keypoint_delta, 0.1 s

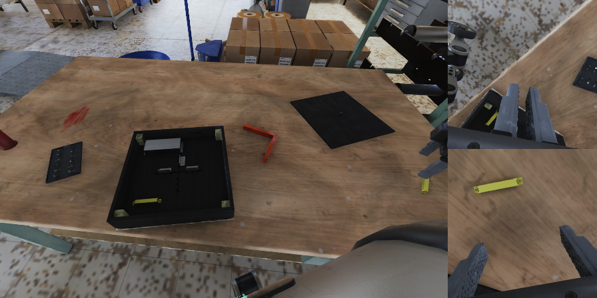R 559 421 307, 0 100 0, -58 0 -81, 84. L -431 263 151, -1 100 -1, -51 0 86, 10. Base. Head -20 50. Camera 1279, 0 77 64, 100 0 0

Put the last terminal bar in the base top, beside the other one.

R547505496501500499499500501 L500500500 B500500500
